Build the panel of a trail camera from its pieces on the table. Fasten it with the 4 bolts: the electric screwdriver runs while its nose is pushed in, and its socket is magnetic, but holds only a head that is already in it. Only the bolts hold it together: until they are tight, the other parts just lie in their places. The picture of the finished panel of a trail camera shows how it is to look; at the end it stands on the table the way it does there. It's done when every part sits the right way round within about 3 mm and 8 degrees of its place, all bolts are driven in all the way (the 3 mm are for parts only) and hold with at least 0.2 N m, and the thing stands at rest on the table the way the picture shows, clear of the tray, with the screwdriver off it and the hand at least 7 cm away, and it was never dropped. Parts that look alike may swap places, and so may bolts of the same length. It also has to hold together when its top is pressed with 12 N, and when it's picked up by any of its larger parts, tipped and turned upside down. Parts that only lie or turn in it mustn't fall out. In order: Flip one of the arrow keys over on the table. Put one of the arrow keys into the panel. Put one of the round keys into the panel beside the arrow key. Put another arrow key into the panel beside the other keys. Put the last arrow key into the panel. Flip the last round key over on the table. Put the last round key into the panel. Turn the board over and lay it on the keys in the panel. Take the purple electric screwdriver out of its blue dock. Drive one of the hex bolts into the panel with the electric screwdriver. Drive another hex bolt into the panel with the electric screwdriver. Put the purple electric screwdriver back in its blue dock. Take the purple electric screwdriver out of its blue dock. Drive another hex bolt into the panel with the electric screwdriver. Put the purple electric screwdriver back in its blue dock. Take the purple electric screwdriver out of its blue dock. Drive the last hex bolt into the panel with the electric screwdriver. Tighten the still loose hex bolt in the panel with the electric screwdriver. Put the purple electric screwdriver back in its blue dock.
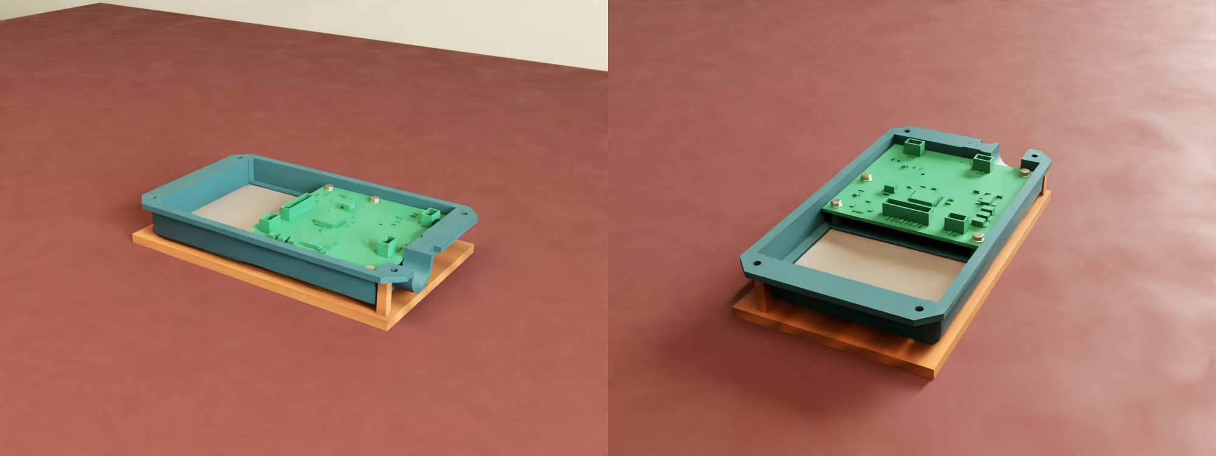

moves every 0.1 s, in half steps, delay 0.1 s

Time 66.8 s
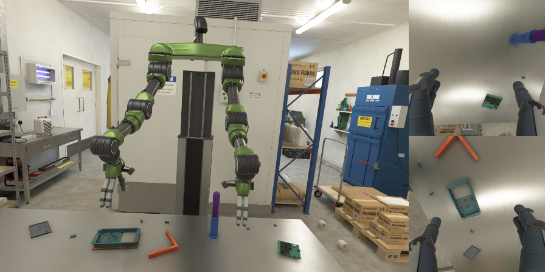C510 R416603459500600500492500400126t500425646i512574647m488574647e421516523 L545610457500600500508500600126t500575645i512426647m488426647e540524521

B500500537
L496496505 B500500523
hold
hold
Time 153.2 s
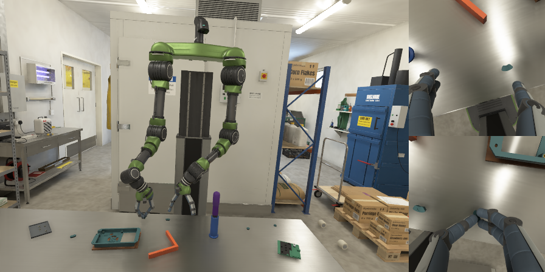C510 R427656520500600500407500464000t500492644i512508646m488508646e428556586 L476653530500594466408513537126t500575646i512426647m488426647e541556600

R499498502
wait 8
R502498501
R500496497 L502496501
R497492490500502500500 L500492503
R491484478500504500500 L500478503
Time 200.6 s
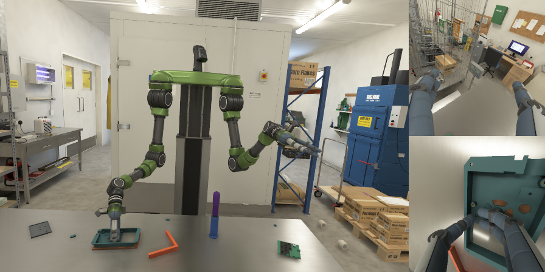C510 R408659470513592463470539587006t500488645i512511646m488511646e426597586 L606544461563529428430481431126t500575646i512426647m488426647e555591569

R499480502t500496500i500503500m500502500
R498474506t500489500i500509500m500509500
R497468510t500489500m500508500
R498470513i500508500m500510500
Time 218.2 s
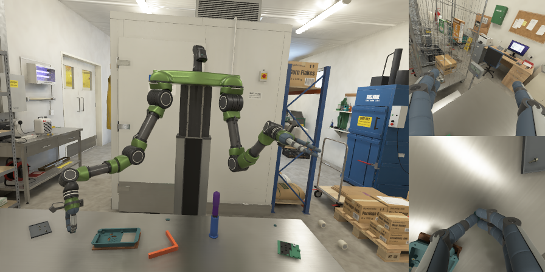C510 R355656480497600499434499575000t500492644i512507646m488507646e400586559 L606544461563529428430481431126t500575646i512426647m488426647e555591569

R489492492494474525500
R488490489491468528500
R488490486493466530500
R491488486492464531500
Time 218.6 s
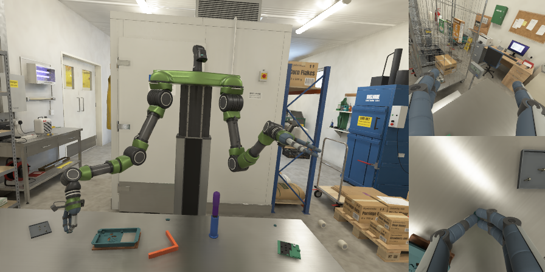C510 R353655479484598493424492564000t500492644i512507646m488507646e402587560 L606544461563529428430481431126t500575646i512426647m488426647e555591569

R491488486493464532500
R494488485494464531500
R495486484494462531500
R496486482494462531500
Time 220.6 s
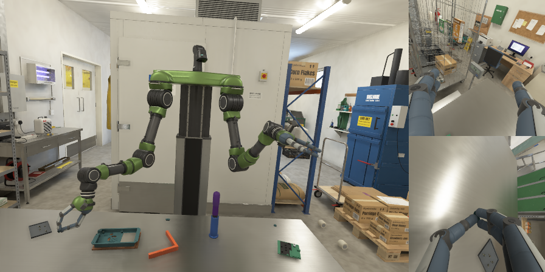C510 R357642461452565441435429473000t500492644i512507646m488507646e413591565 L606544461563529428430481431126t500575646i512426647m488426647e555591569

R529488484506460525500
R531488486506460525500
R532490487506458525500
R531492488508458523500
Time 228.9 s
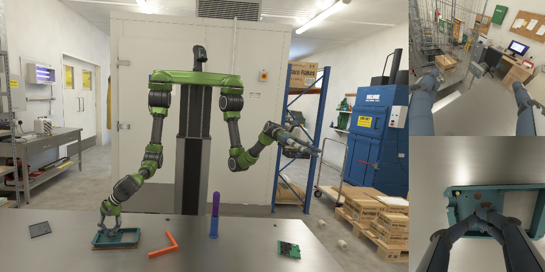C510 R399655477492600499597508522000t500492644i512507646m488507646e428594567 L606544461563529428430481431126t500575646i512426647m488426647e555591569

R500516503
R502510501
hold
R499502502
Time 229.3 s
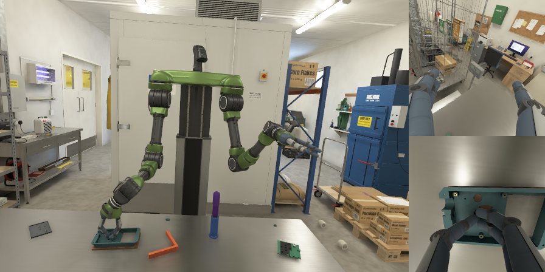C510 R399658477492600499597508525000t500492644i512507646m488507646e428594568 L606544461563529428430481431126t500575646i512426647m488426647e555591569

R499500502
hold
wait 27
Rt500501500i500499500m500499500
Rt500497501i500503501m500503501
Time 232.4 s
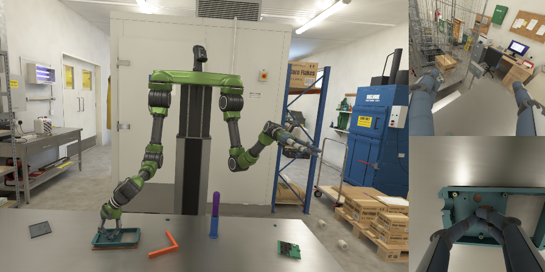C510 R399659477492600499597508525000t500492644i512507646m488507646e428594568 L606544461563529428430481431126t500575646i512426647m488426647e555591569

R499500502t500495501i500505501m500505501
Rt500495501
hold
Rt500498500i500503500m500503500
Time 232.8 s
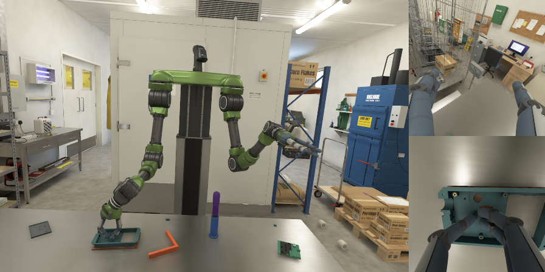C510 R399659477492600499597508525006t500488646i512511647m488511647e428594568 L606544461563529428430481431126t500575646i512426647m488426647e555591569

R499498502i500502500
Rt500498500
R499494502t500499500
R499492502t500496500i500503500m500503500
R500484503t500497500
R502478501t500496500i500505500m500504500
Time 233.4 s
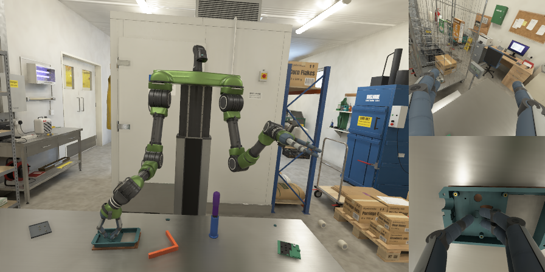C510 R399658477492600499597508525011t500485646i512513647m488514647e428594568 L606544461563529428430481431126t500575646i512426647m488426647e555591569

R502470501t500490500i500510500m500510500
R503466502t500496500i500505500m500505500
R503468502t500490500i500511500m500511500
R502476501
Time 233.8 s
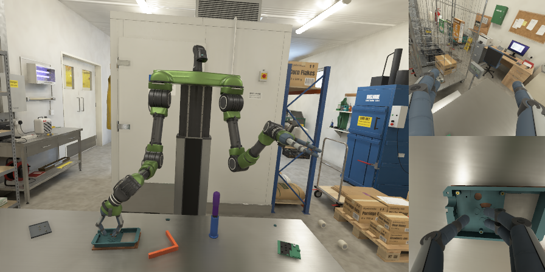C510 R400654477492600499597508525027t500477646i512521647m488521647e428594568 L606544461563529428430481431126t500575646i512426647m488426647e555591569

hold
R499492502t500497500
hold
hold
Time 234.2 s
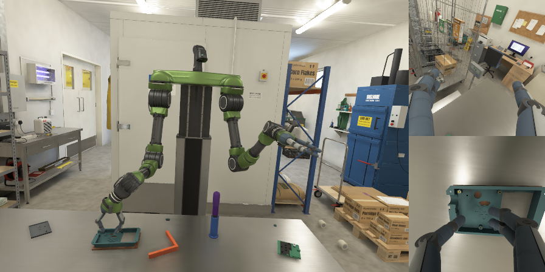C510 R400651477492600499597508525041t500471646i512529647m488529647e428594568 L606544461563529428430481431126t500575646i512426647m488426647e555591569

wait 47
R500498503
R502494504500498500500
R507490508500496500500i500499500
R517488518500488500500
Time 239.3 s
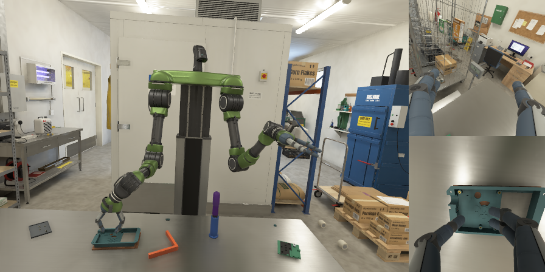C510 R400651477492600499596508525042t500470646i512529647m488529647e428594569 L606544461563529428430481431126t500575646i512426647m488426647e555591569

R532488531501478498500t500501500m500499500
R551490548501466498500
R569494561501454498500t500502500i500499500
R585500573504444498500m500499500
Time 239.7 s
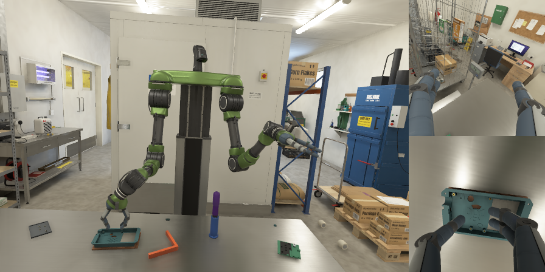C510 R406649482493600499592507538041t500471646i512528647m488528647e429595574 L606544461563529428430481431126t500575646i512426647m488426647e555591569

R595504581504438498500
R599506584504434495500t500505498i500496499m500496499
R600508587504434495500t500510497i500493498m500492498
R600508590504434495500t500514495i500489497m500489497
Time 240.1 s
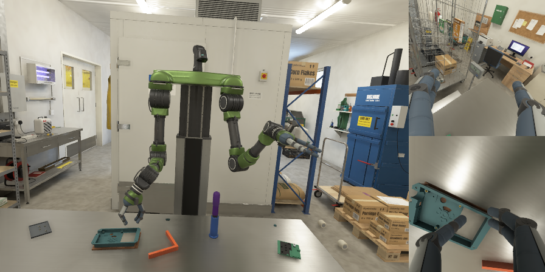C510 R421650495494600498574506567035t500474645i512526646m488526646e430597592 L606544461563529428430481431126t500575646i512426647m488426647e555591569

R600510590504434495500t500510497i500492498m500492498
R601510593504434495500t500494503i500503502m500503502
R601512593504434495500t500491504i500505502
R600512590504434495500i500505502m500505502
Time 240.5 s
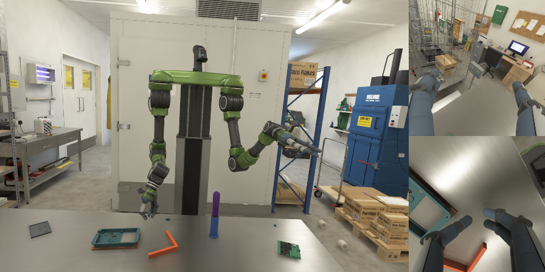C510 R437651510496600499545503589023t500481644i512521645m488520646e426596608 L606544461563529428430481431126t500575646i512426647m488426647e555591569

R592510584502438494500i500501501
R582506571502444494500
R567504560504454495500
R550504543502468497500
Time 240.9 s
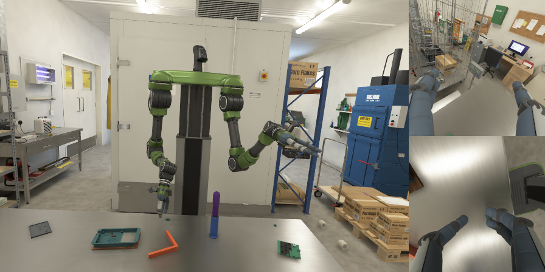C510 R452653523498600499512501599031t500476645i512523647m488523647e418593618 L606544461563529428430481431126t500575646i512426647m488426647e555591569

R531504528502480497500
R516502515
R507500508
hold
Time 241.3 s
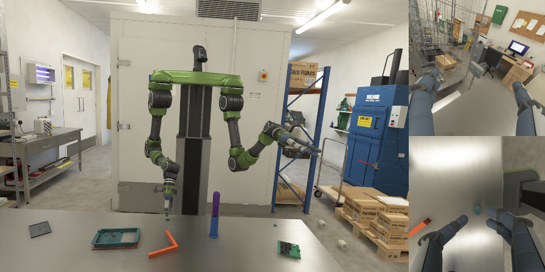C510 R457653527499600500500500600031t500476645i512523647m488523647e415592620 L606544461563529428430481431126t500575646i512426647m488426647e555591569

hold
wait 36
R499502502t500501500i500498500m500499500
R499508502t500506499i500495499m500495499
R499518502t500512496i500490497m500490497
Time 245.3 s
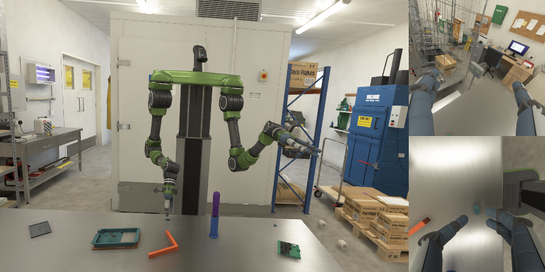C510 R458654527500600500500500600029t500476645i512522647m488523647e414592620 L606544461563529428430481431126t500575646i512426647m488426647e555591569

R499530502t500521491i500483494m500483494
R499538502t500520491i500483494m500484494
R500538500t500516493i500486495m500486496
R502530501t500487508i500510505m500509505
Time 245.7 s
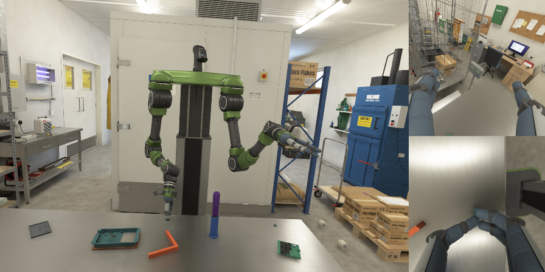C510 R457658527500600500500500600000t500497637i512506641m488507641e415593619 L606544461563529428430481431126t500575646i512426647m488426647e555591569

R502520501
R500512503500498500500i500511504
hold
R499502502t500498500
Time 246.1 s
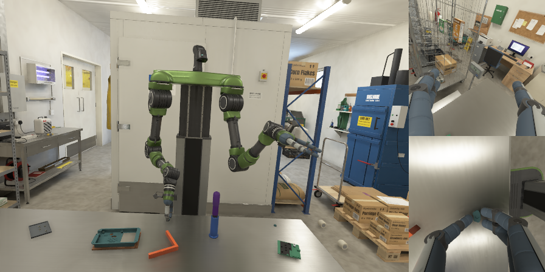C510 R458662527500600500500500600016t500483646i512516646m488516646e415593619 L606544461563529428430481431126t500575646i512426647m488426647e555591569

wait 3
Rt500501500i500499500m500499500
Rt500505500i500495500m500495500
hold
Rt500505500i500495500m500495500
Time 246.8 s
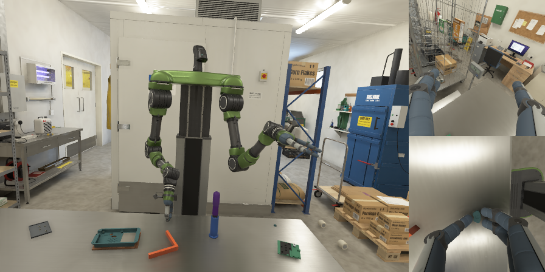C510 R458662527500600500499500600013t500485646i512515647m488515647e415593619 L606544461563529428430481431126t500575646i512426647m488426647e555591569

Rt500505500i500495500m500495500
Rt500505500i500495500m500495500
Rt500505500i500495500m500495500
Rt500501499i500499499m500499499
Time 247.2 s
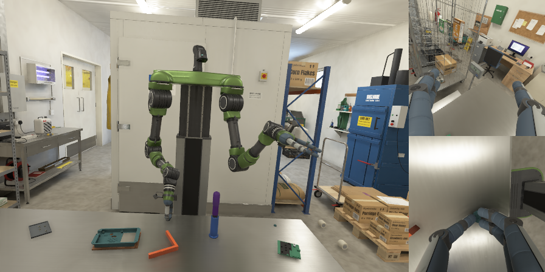C510 R458662527500600500499500600003t500490646i512510647m488510647e415593619 L606544461563529428430481431126t500575646i512426647m488426647e555591569

Rt500504498i500497498m500497498
hold
Ri500497499m500497499
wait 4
R499500502
R499496502
R500490500
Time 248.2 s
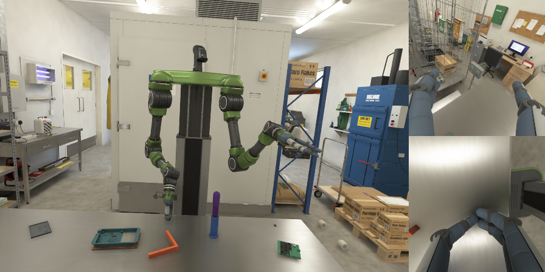C510 R458662527500600500499500600000t500493644i512508646m488508646e415593619 L606544461563529428430481431126t500575646i512426647m488426647e555591569

R498478499
R498468499
R498468499
R497474500
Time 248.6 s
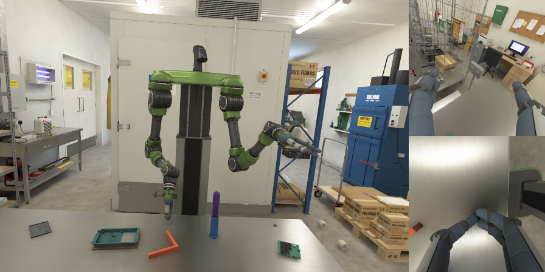C510 R458659527500600500499500600000t500493644i512507646m488507646e415593619 L606544461563529428430481431126t500575646i512426647m488426647e555591569

R500484500
hold
hold
hold
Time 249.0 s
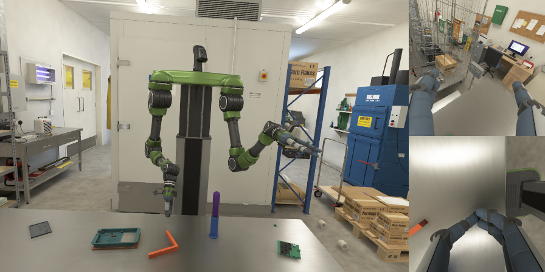C510 R458656527500600500499500600000t500493644i512507646m488507646e415593619 L606544461563529428430481431126t500575646i512426647m488426647e555591569

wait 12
R499500502498502499500
R500500500500504497500
R501500498500510493500
R505498496501516488500
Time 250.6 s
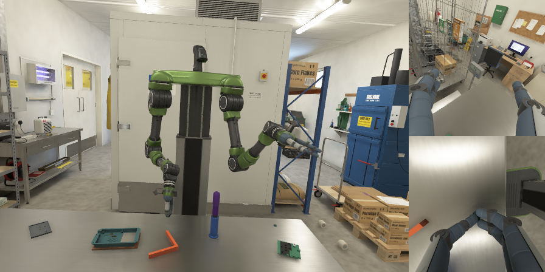C510 R458656527501600500501500600000t500493644i512507646m488507646e415593619 L606544461563529428430481431126t500575646i512426647m488426647e555591569

R508496493500522483500
R510496490501528478500
R511494488501534476500
R512494487500538473500
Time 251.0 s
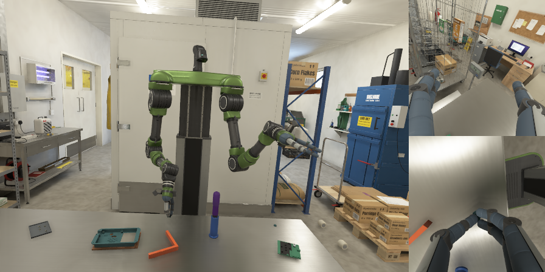C510 R459656525510599500513499599000t500493644i512507646m488507646e416593619 L606544461563529428430481431126t500575646i512426647m488426647e555591569

R514492485500540473500
R513490482500540470500
R512490481500538470500
R510488480500538470500
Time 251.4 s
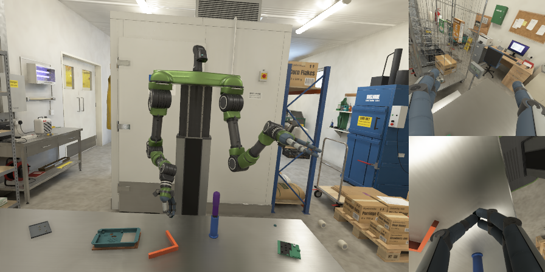C510 R462655522526597497534494594000t500493644i512507646m488507646e418593619 L606544461563529428430481431126t500575646i512426647m488426647e555591569

R510488477500538473500
R508488476500540473500
R505488474500540473500
R506486472500540470500
